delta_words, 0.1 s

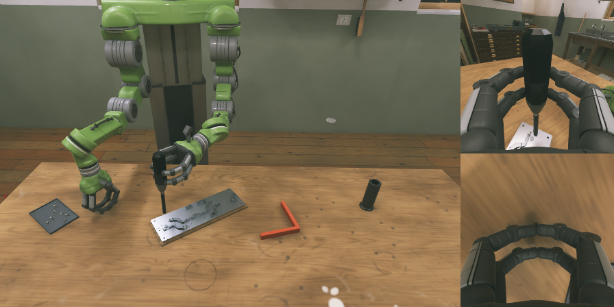R -420 703 722, 11 99 -7, -52 0 -85, 0, tips 18 -7 130, 18 6 130, -18 6 130, -18 -6 130. L -190 494 649, -58 12 -80, -81 -6 58, 27, tips 18 20 146, 18 -22 146, -18 -22 146, -18 21 146. Base. Camera 717, 1 55 84, 100 -1 0

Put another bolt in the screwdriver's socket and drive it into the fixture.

R right 1 up 4 near 1 tipnear 5 tipright 7 open 1t500505496i500491494m500491495r500509495 L left 48 up 10 away 13 tipaway 1 cw 3 tipleft 3 close 15t500469484i501544475m501542476r501458475
